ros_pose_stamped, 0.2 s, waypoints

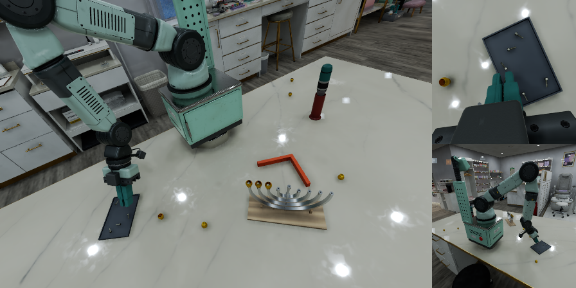R 165 -399 811, 36 -32 -88, -67 -74 0, 6. Camera 637 -253 1330, -67 29 -68, 51 84 -15
pose: {position: {x: 0.1645, y: -0.3986, z: 0.8112}, orientation: {x: 0.904, y: -0.348, z: 0.233, w: 0.089}}
gripper: {position: 0.0064}

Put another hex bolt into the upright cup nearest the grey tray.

pose: {position: {x: 0.1850, y: -0.3905, z: 0.8143}, orientation: {x: 0.921, y: -0.368, z: 0.116, w: 0.047}}
gripper: {position: 0.0063}
